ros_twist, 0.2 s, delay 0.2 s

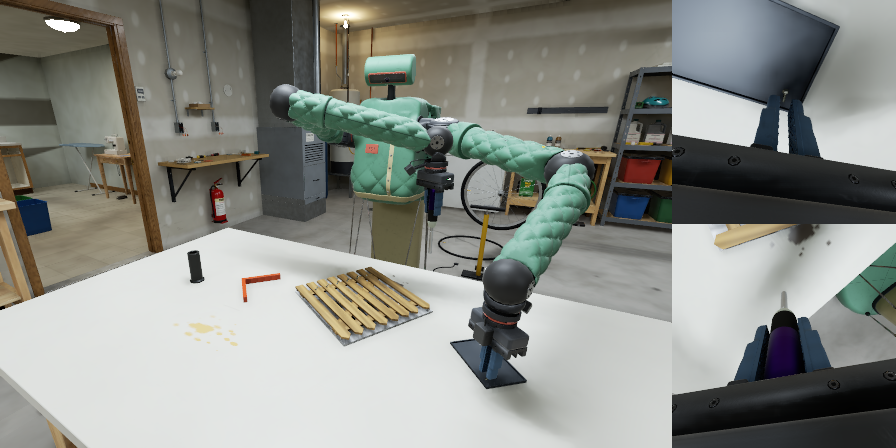R 536 329 268, -2 2 -100, -56 -83 0, 30. L 885 549 31, 3 -3 -100, 70 72 0, 11. Base. Camera 1536 539 539, -83 -46 -31, -48 88 0

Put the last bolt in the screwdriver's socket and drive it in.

right_twist: {linear: {x: 0.000, y: 0.000, z: 0.000}, angular: {x: 0.00, y: 0.00, z: 0.00}}
right_gripper: {position: 0.019}
left_twist: {linear: {x: -0.007, y: 0.004, z: -0.018}, angular: {x: -0.08, y: -0.10, z: -0.18}}
left_gripper: {position: 0.011}
cmd_vel: {linear: {x: 0.000, y: 0.000}, angular: {z: 0.00}}
